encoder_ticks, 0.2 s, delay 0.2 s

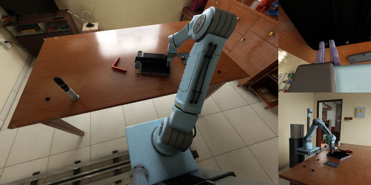R joints 35 41 20 97 -32 55 -91, 556 -200 60, -2 1 -100, 93 -37 -2, 12. Torso joints 417. Base. Camera 7 168 630, 52 -13 -84, -24 -97 0
2446,2511,2271,3149,1684,2671,1015,12,417,0,0,2048

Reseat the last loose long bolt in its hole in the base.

2447,2512,2271,3148,1684,2670,1015,12,416,0,0,2048
